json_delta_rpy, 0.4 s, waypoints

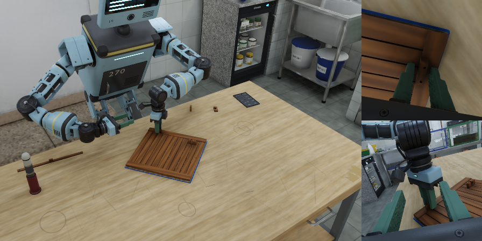R 444 -161 168, 0 100 0, 100 0 0, 52. L 440 6 39, 0 0 -100, -62 79 0, 22. Base. Camera 1732 -776 1143, -67 48 -57, 57 82 3

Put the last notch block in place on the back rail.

{"left": {"position": {"x": -0.7, "y": 22.3, "z": 34.9}, "rotation": {"roll": 0.0, "pitch": -0.1, "yaw": 1.0}, "grip": 0.56}}
